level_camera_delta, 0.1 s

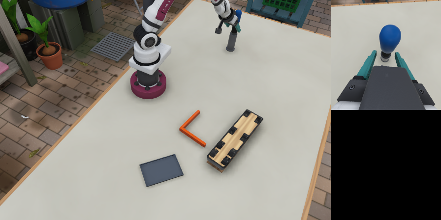R 349 860 1239, 42 77 47, 74 1 -67, 55. Camera 1764, 0 78 63, 100 -1 0

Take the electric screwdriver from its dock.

R513505513501500499500
